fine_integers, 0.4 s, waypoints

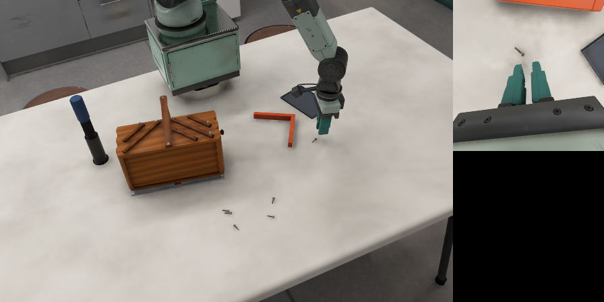R 439 235 41, -2 -4 -100, -96 30 0, 15. Camera 1240 -337 920, -67 22 -70, 38 92 -8
43916,23531,4106,18416,-24991,376,1450

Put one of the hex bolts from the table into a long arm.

44166,22214,6273,11274,-29142,74,5990
